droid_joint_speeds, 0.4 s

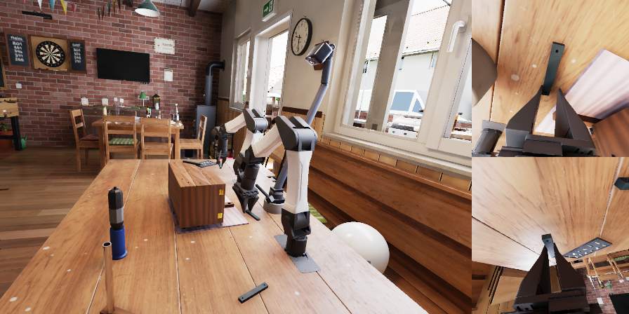R joints -66 -21 140 34 107 32, 133 -534 49, -10 -51 -86, 98 -21 1, 13. L joints 76 6 122 38 93 3, 135 18 14, 10 -21 -97, 95 30 4, 28. Camera 474 923 483, -28 -93 -24, -96 27 7

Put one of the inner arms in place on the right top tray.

[0.54, 0.18, -0.51, 0.35, -0.13, -0.17, 0.97, -0.01, -0.20, -0.17, 0.30, -0.07, -0.01, 0.62]
